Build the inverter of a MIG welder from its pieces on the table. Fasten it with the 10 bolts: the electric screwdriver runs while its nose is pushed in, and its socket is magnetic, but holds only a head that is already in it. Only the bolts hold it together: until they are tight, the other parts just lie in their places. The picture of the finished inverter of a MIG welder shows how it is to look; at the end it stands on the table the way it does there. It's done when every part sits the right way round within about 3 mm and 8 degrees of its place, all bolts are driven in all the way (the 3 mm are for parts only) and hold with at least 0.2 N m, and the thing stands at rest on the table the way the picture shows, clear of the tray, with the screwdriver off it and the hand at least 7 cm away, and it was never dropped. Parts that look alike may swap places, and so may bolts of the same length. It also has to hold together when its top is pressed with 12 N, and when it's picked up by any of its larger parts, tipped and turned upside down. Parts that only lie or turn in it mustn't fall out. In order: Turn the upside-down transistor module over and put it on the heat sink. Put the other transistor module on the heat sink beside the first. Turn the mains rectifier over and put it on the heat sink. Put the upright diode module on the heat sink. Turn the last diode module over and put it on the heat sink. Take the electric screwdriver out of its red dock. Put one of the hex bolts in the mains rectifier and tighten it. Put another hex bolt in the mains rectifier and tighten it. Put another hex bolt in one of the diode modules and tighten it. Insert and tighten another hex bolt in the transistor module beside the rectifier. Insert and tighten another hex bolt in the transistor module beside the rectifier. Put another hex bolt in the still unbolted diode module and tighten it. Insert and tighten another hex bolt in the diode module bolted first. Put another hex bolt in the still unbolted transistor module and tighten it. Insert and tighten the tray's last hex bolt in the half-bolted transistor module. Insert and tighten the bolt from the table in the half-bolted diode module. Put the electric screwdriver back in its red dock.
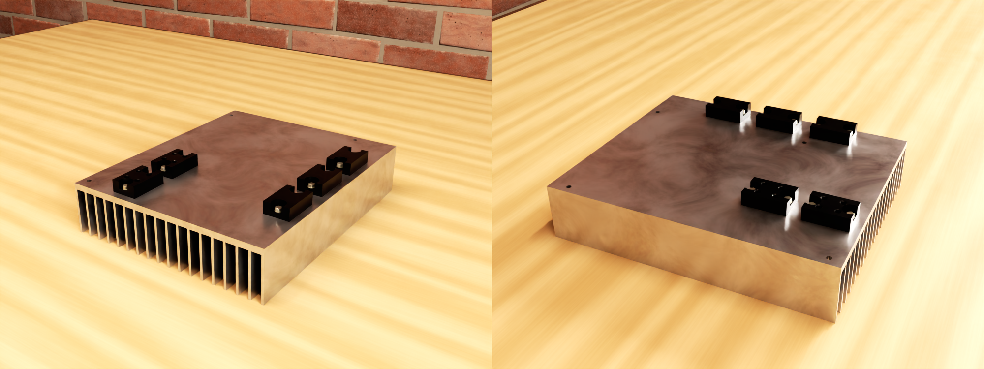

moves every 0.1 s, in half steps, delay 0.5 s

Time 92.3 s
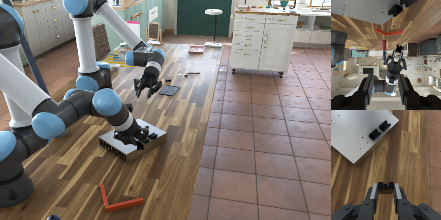C527 R474653490526580554597478488024 L476639557477534409597499476040

R495472593538500506500
R500480584530500505500
R503486568520500502500
R504492548512500501500
R506496530
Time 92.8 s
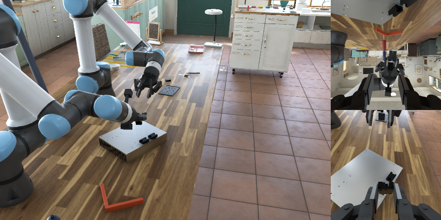C527 R471645518524554581597491478024 L476639557477534409597499476040

R505500513
hold
R500500500
hold
hold
